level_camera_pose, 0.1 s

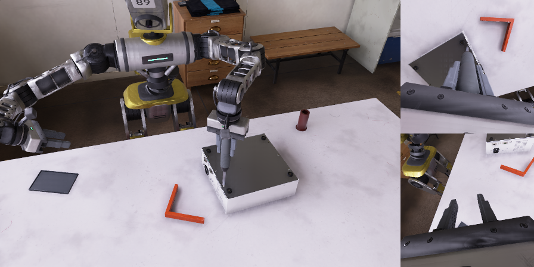R -434 717 807, 67 58 46, 57 0 -82, 40. L 79 702 747, 0 100 0, -92 0 38, 30. Base. Camera 1710, 0 65 76, 100 0 0
R392679452567558546557500418040 L520676437500600500408500538030 B500500500

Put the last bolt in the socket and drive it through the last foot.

L520676436500600500408500538000
